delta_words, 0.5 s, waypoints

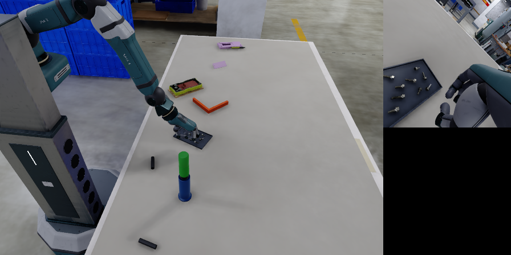R -20 745 769, 0 100 -2, 97 -1 -24, 4, tips 17 33 106, 18 61 108, 6 44 74. Base. Camera 1551, 0 66 75, 100 0 0

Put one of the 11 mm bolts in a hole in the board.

R right 8 down 3 away 69 tipnear 6 ccw 14 tipleft 1 open 3t501498500i500500500m500500500 B500500500
